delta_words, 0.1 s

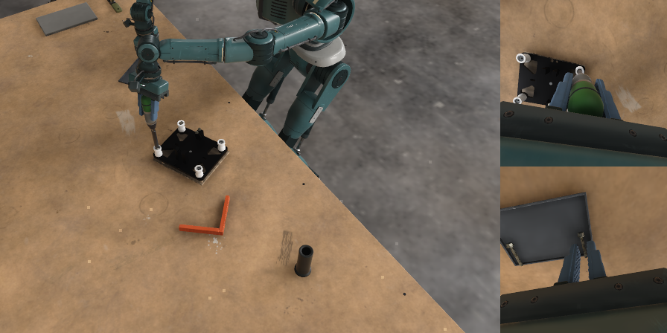R -388 1222 1504, 0 100 0, 33 0 95, 13. L -304 1035 1022, -14 96 -23, -86 0 51, 33. Base. Camera 1256, 0 78 62, 100 0 0

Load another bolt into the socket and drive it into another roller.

R right 0 L down 1 tipaway 0 close 32
